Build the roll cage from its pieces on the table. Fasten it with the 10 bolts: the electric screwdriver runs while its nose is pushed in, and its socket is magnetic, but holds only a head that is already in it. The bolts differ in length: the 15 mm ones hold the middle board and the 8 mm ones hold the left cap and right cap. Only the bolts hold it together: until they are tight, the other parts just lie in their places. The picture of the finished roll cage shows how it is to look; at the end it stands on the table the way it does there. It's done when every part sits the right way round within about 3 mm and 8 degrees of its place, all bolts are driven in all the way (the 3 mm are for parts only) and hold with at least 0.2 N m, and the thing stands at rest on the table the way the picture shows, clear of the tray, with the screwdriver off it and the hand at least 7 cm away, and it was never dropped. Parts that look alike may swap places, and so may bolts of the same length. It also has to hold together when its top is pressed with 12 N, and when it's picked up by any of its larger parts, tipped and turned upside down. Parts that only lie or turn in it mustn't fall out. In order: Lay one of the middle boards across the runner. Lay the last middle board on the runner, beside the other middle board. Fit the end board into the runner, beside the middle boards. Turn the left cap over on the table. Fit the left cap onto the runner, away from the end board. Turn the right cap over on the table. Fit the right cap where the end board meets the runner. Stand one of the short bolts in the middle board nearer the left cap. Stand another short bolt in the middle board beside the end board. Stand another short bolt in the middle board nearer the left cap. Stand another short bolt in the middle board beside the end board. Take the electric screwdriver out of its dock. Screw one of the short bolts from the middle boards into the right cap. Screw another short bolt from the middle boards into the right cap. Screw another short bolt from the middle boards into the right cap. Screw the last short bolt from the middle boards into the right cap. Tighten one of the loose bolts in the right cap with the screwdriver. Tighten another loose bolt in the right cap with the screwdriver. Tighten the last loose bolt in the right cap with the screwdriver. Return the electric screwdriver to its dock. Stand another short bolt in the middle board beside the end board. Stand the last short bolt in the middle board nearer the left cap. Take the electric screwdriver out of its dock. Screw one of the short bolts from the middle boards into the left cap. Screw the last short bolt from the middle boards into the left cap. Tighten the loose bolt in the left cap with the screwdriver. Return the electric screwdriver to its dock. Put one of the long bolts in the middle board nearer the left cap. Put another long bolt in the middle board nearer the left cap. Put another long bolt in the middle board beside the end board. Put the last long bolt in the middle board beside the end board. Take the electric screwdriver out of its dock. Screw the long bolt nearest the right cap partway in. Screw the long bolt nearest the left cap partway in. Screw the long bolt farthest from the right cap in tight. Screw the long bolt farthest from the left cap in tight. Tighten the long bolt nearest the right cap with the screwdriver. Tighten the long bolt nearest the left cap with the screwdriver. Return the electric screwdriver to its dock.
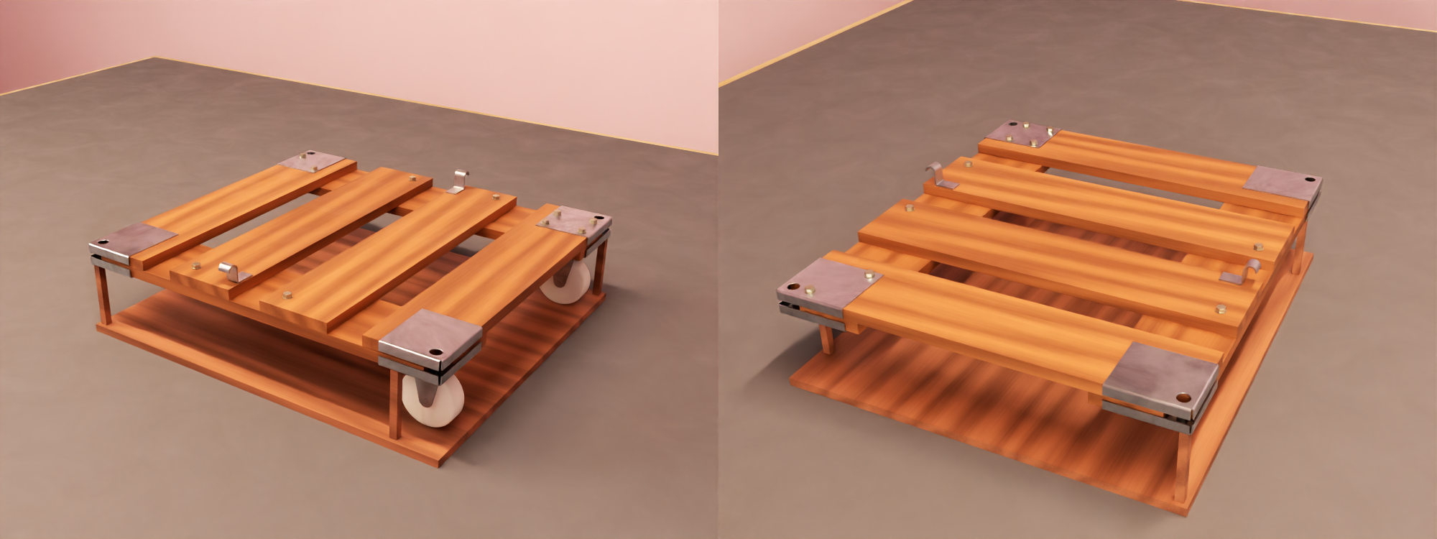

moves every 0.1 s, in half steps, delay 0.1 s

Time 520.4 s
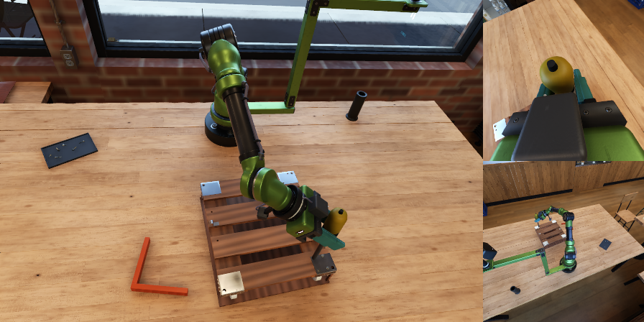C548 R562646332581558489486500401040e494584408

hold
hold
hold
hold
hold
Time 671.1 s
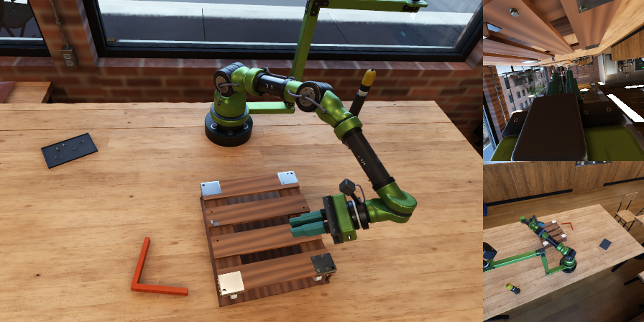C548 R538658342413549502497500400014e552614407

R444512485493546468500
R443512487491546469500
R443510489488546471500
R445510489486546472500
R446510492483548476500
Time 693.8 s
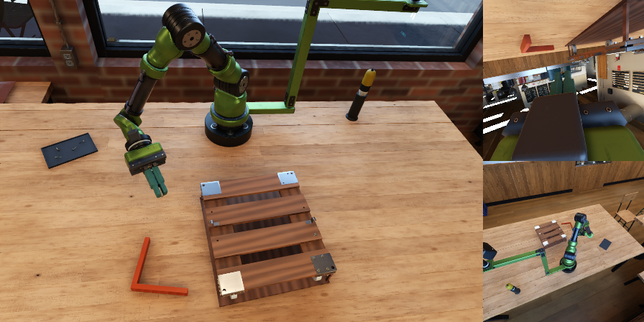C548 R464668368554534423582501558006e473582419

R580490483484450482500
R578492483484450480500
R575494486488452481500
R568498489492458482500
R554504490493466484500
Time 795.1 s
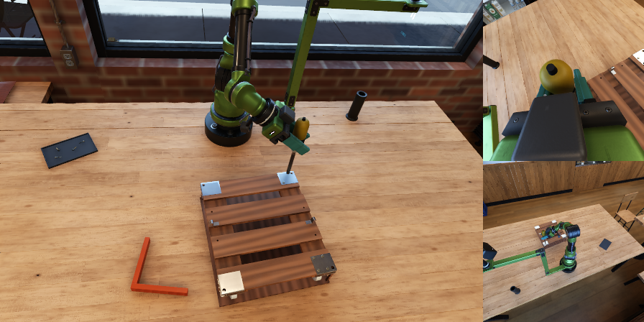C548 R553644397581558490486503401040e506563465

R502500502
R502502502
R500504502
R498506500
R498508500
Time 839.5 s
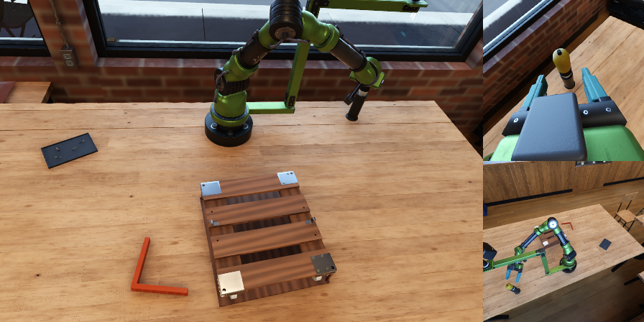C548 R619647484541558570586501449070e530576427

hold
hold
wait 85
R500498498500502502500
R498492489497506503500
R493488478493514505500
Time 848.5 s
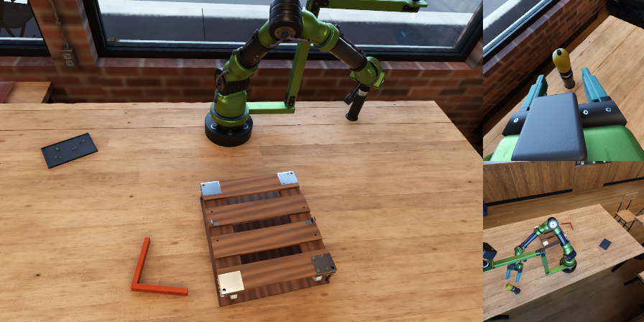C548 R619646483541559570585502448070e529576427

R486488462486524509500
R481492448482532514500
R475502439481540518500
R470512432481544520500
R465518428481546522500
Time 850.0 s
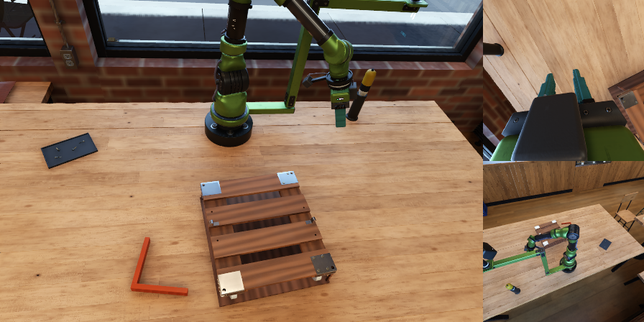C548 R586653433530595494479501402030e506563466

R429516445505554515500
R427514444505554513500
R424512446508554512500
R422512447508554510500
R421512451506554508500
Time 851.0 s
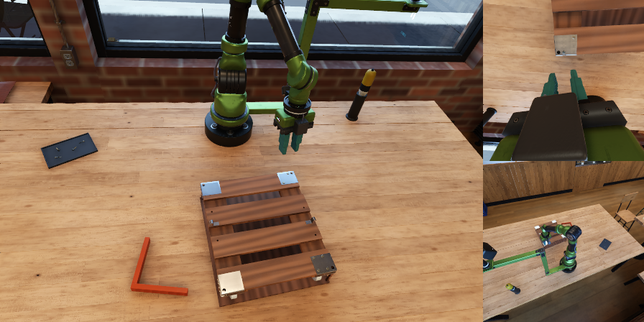C548 R543660406504600492405501468028e506563468

R411514467503556503500
R413514468504554501500
R411512469504554501500
R407512475502556500500
R404512478500556500500
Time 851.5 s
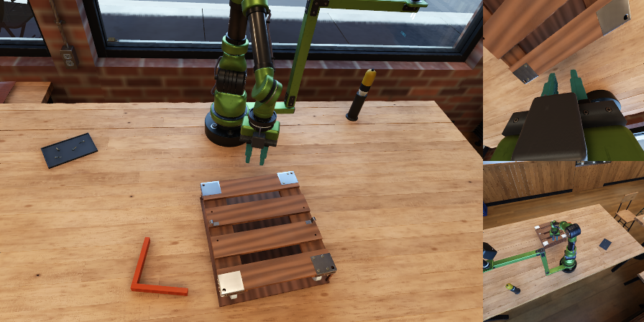C548 R519663397499600495402500520028e506563464

R404512480500556500500
R404510482500556502500
R403508484500554502500
R405508486500554502500
R406510491500556502500
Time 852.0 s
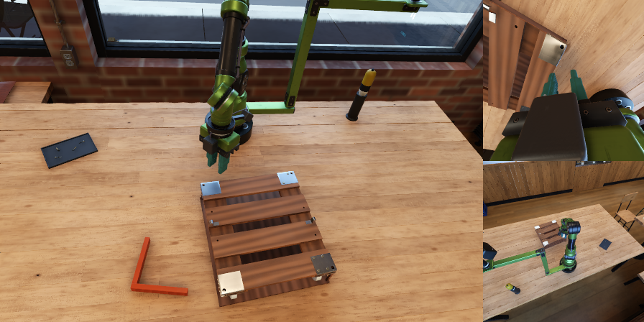C548 R493666392497600497425500566028e503563458

R407510495500556502500
R406512497500554502500
R406512497497554503500
R407514503499556504500
R406514509499556504500
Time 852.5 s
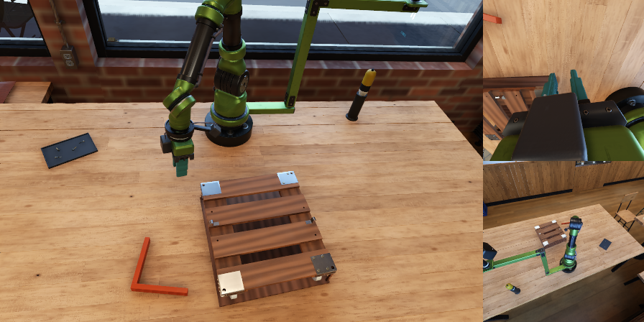C548 R467669391494600498469500595028e497564449

R406512509499554504500
R408510510500554502500
R409510512500556502500
R410510516499556504500e461516475
R409510520501554504500
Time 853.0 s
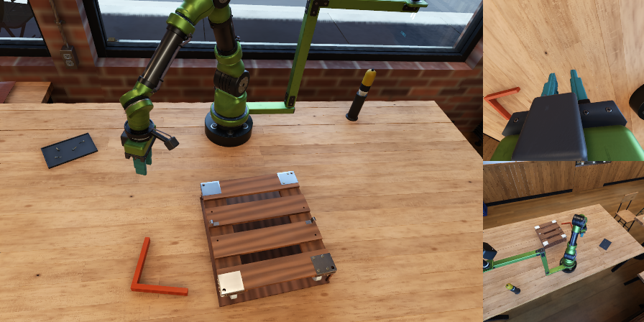C548 R442673394492600502521500598028e488567440

R411510523502554502500
R413512523500556502500
R414514525500556502500
R415514530502554502500
R419512531502554502500
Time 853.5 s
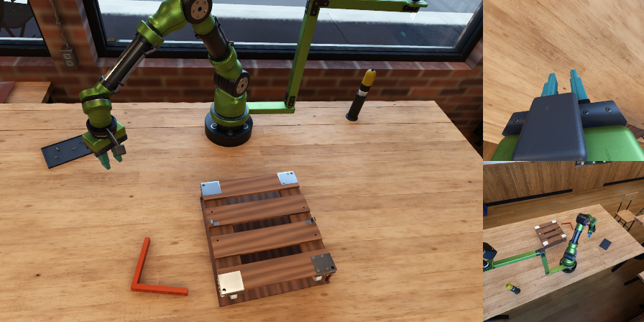C548 R418676401493600507567500574028e476573433

R421512533500556502500
R425512534500556502500
R428512537500554500500
R431510540498554500500e459538482
R433512540498554502500e462542479
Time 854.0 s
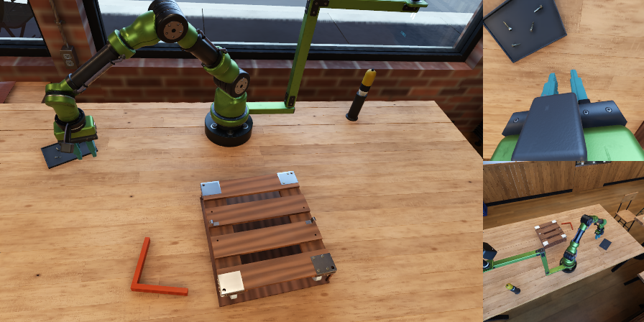C548 R397679410498599510595499531028e464582428

R435516541498554502500e461544483
R439526541496552501500e458550484
R448534539496546501500e461554483
R458538529498536502500e467552482
R471536520498526502500e476542486
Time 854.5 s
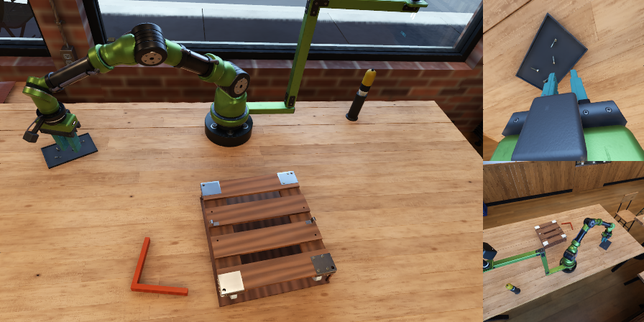C548 R381686421502600507599500484028e453595423

R485526513498514502500
R492514506500506502500e496514491
hold
hold
hold
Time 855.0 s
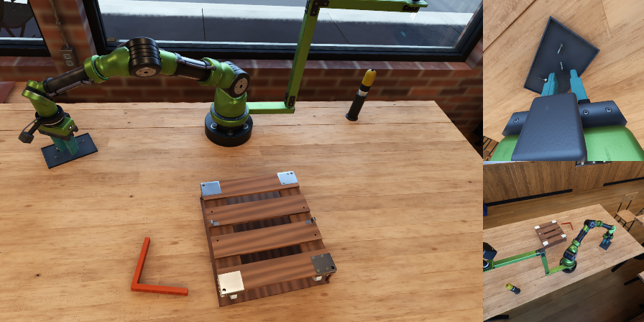C548 R378690423501600506597500474028e449602420

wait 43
R500500500500500500492
R500504500
R500510500
R500512500
R500510502
R500506502
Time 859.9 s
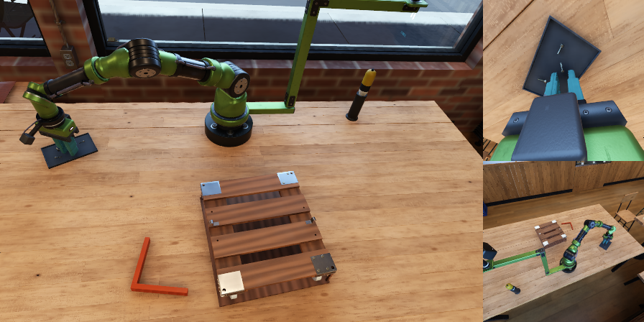C548 R378692423501600506597500474020e449603420

R500506500500498500500
R500504500
hold
R500500500500500500480
hold
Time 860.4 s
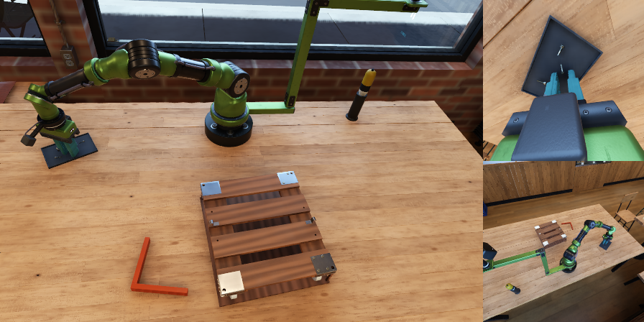C548 R378693423501600506597500475020e448603420

hold
hold
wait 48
R500498500
R505488497498500500500
R511472488496498501500
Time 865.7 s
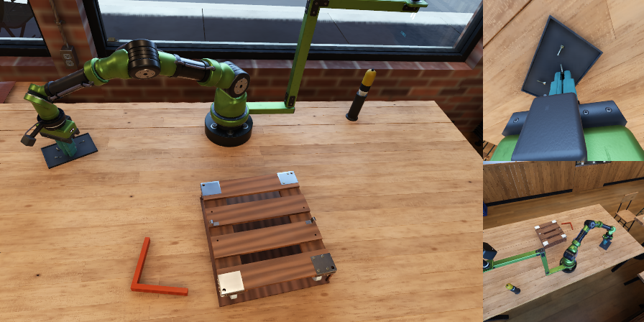C548 R378693423501600506597500475006e448603420

R523456472489492502500
R536448459485488503500
R553454447479484503500
R565466439475482502500
R574476435473480502500
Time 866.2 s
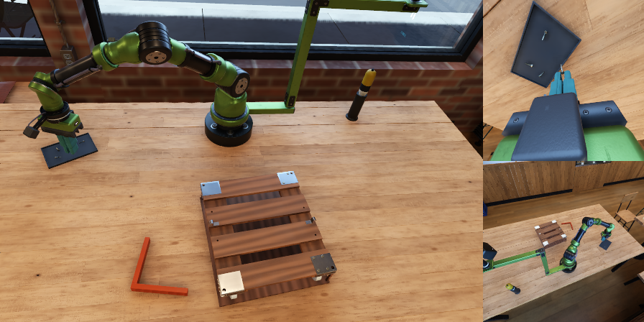C548 R386683415499600494599500483006e457591422

R579480434471480502500
R580482436471480502500
R580484438471480500500
R579486442472480498500
R580486445472480498500
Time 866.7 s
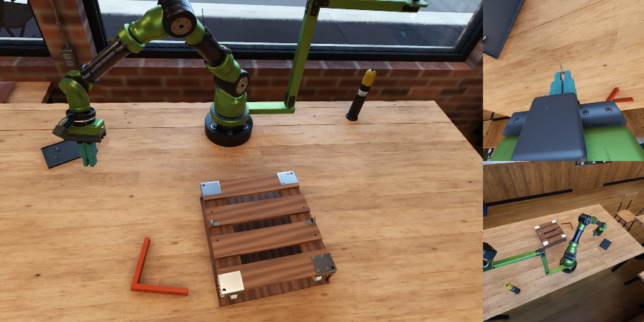C548 R407677397500595468600501502006e470578429

R583484449472478496500
R585484452470478495500
R584484454471480493500
R584484454473480494500
R584486456473480492500
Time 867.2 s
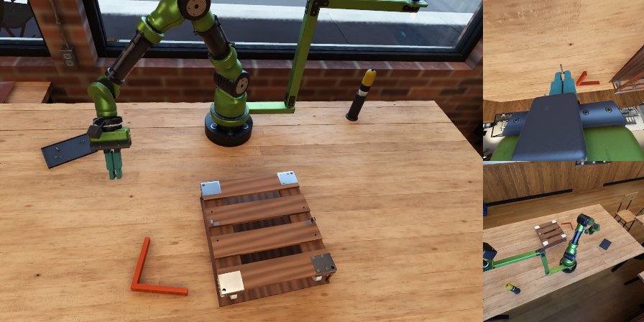C548 R430673383511583445598500521006e476572436

R586488458472480489500
R586488464472478489500
R585486468474478490500
R585484468474480488500
R585482468474480488500
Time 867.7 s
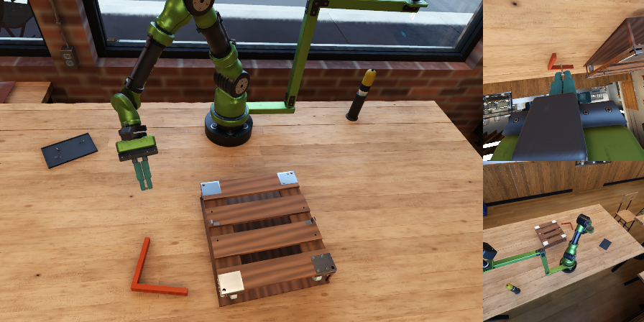C548 R453669373530565430592500539006e477571438

R584486472474480486500
R584488474475478484500
R581490478475478484500
R580490481477480484500
R575492484477482483500
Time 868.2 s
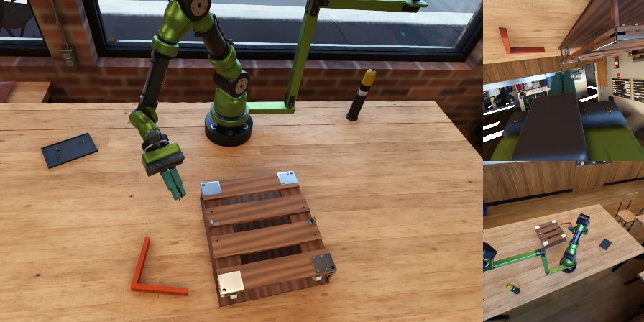C548 R476665365551542425583500556006e475573434

R569494487479482483500
R556502490485484486500
R545508494488488489500
R528510496493492494500
R513508499
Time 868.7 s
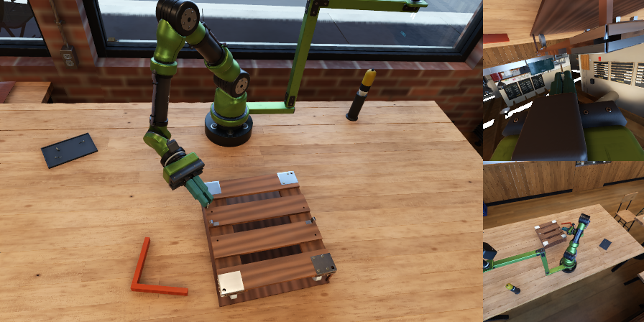C548 R493665362566522428574500568006e469579427

hold
hold
hold
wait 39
R500504500
R500508500
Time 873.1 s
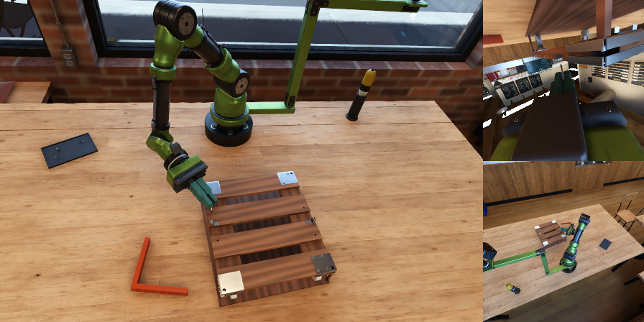C548 R494666362567521429573501569006e468580426

R500508500
R500506500
R500506500
R498508500498500500500
R498508500
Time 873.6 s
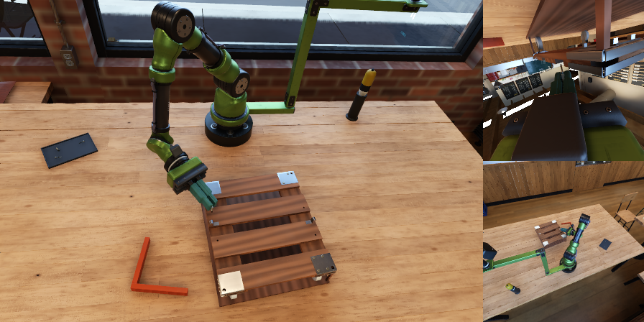C548 R494668362567521429573500569006e467582425

R500506500
R502504500
R500504500
hold
R500504500502500500500
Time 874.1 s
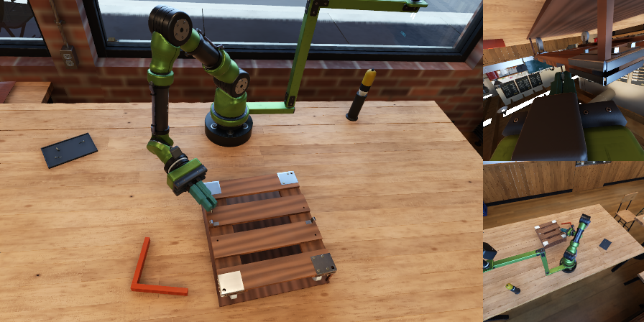C548 R494669362567520429573501569006e466583424

hold
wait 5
R502502500
R502498500
R502496500
hold
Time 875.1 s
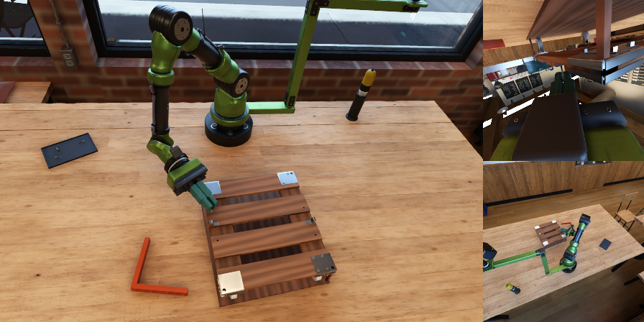C548 R494669362567520429573501569006e466583424

hold
R500502500
R500504500
R500504500
R500504500
hold
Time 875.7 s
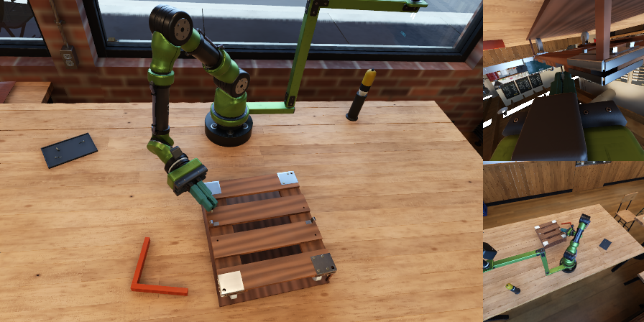C548 R494669362567520429573500569006e466583424

hold
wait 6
R498502500
R498504500
R500506500
R500508500
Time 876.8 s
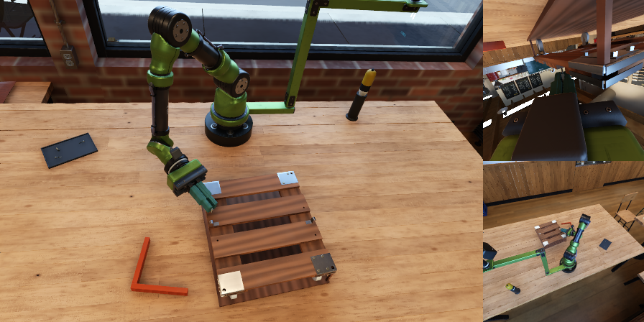C548 R494670362567520429573500569006e465584423

R500508500
hold
R500502500e493502505
hold
hold
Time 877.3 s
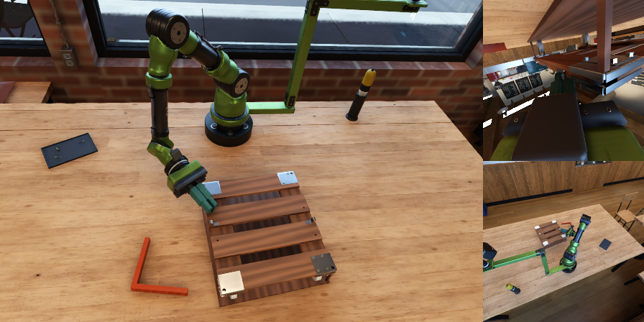C548 R494671362567520429573500569006e464585423

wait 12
R500500498
hold
R502500500
R500500502
hold
hold
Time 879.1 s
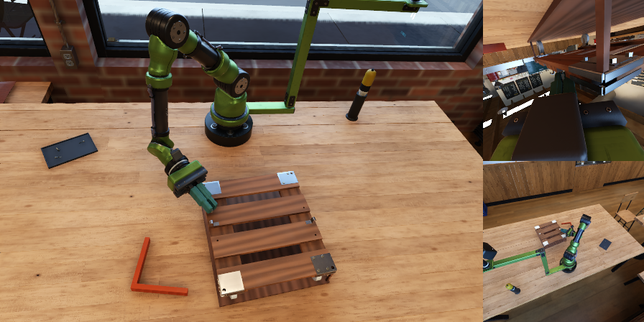C548 R494671362567520429573500569006e464585423

R500500498
hold
R502500498
hold
hold
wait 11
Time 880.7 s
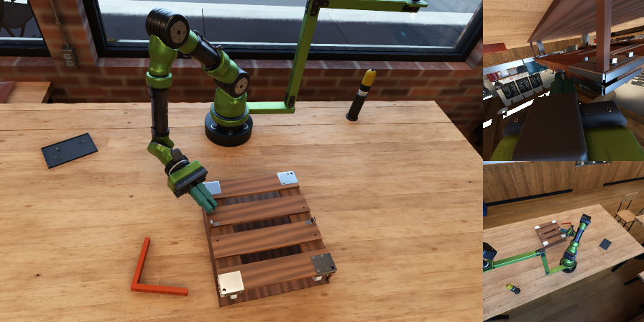C548 R494671362567521429573500569006e464585423

hold
hold
hold
hold
R500500500500500500514
R500500500500500500508
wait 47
R498492502
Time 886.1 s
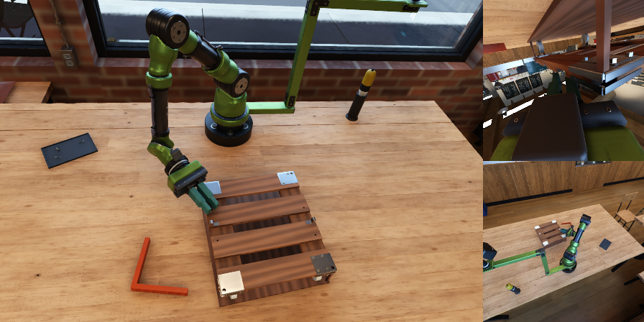C548 R494671362567521429573500569014e464585423

R495482503500498500500
R482476506503494505500
R469474509508488508500e528474513
R453484516512480511500
R439498523513476515514
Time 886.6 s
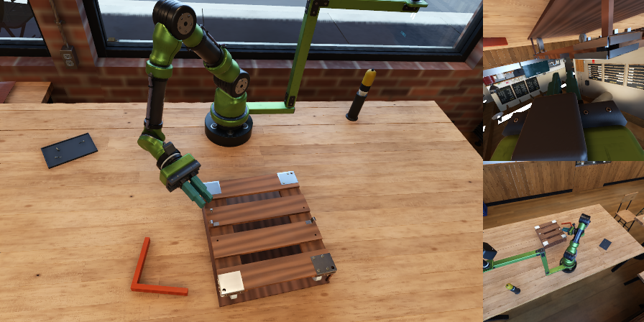C548 R490666363571526434568500574014e468580426

R427508531514474520500
R424516536516472520500e487510495
R423518540514470522500e489516483
R423518542512470521500
R422518544511470523500
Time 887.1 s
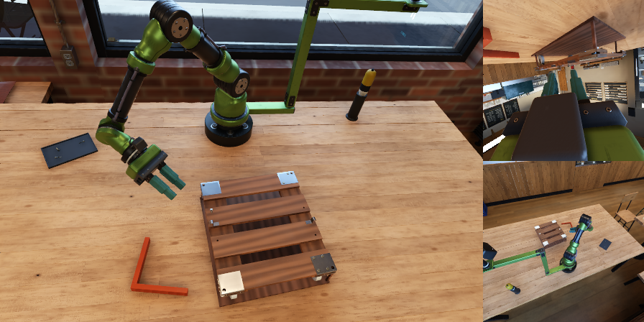C548 R470669373578547459546501589028e466582426

R419518547511470525500e484520488
R417516549509470525500
R416518553507470524500
R416518555506470526500e484520488
R420518555504470526500
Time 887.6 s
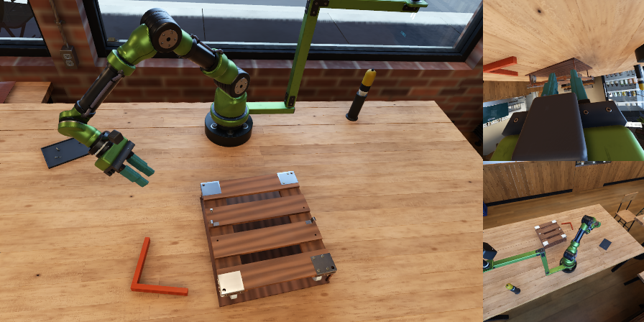C548 R447674386573567485520501598028e460587425

R422518556502470525500e487516493
R419518559502472527500e492516490
R421516560500470527500
R422514562498470526500
R424518563498470526500e495508497
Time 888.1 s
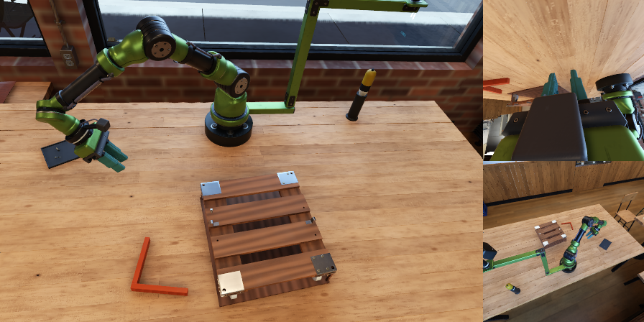C548 R425678402556583504492501600028e457591422

R427520561496470526500
R428518564494470525500e496504499
R425514567494472525500e498502502
R427514567492472525500e496504499
R427514567490470524500e493506503
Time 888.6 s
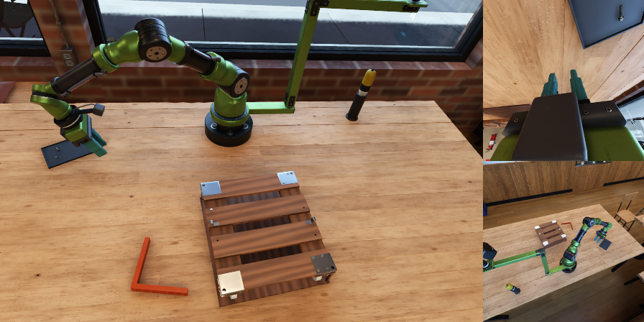C548 R405683420533594511466500594028e455592423

R432516564490472524500e491506502
R439516560491474523500e489508504
R452518550490478518500e487510503
R462520541491482512500e487514501
R476518525496490509500
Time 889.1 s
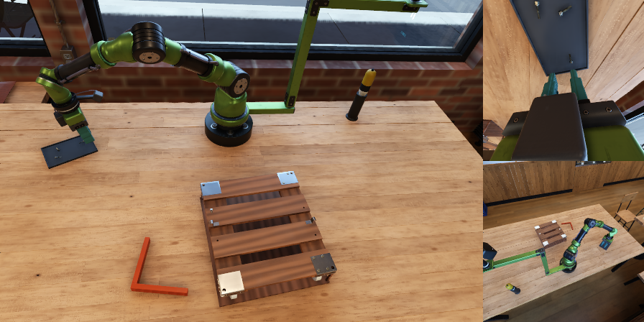C548 R389687435512599507444501583028e452595424

R489512512499496506500e495510495
R497506503500498502500
hold
hold
hold
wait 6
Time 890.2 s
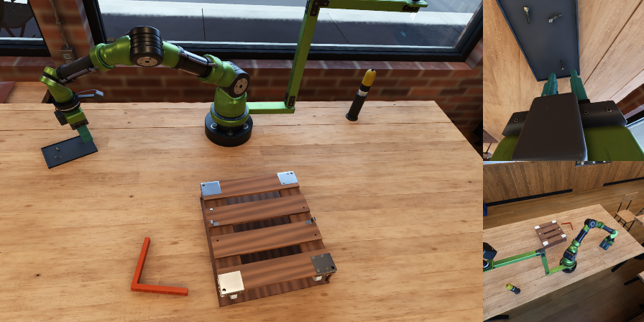C548 R387690438508599506441500581028e451597423

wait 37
R500504500500500500492
R498508500e498510491
R498512500
R498510500e497514487
R498508500
R498508500
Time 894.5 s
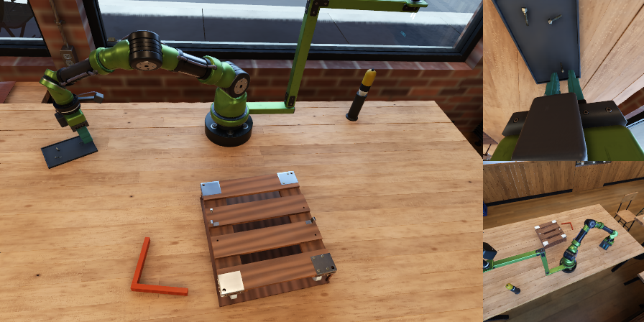C548 R386692438508599506441500581020e450599421

R498506500
hold
hold
R500500500500500500480
hold
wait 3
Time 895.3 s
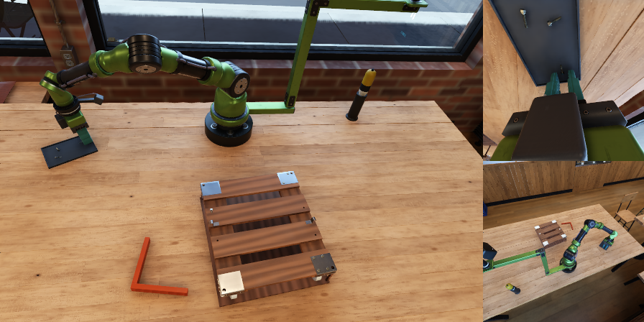C548 R386693438508599506441500581020e450601421

hold
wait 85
R500498500
R503486497500498498500
R509472490503494497500
R520458476505484495500
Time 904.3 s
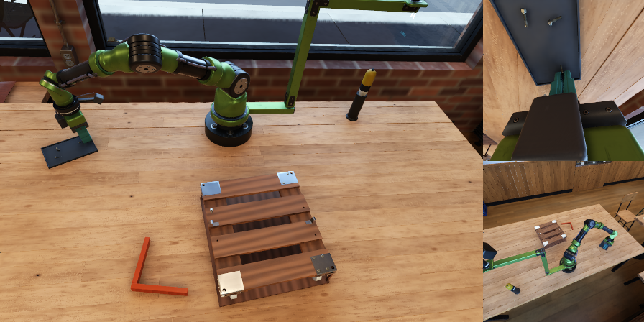C548 R386692437509599506441500581006e450600421

R533452464506474491500
R545458455511464488500
R553470448513460487500
R558480444515456487500e549490464
R560488442517456489500
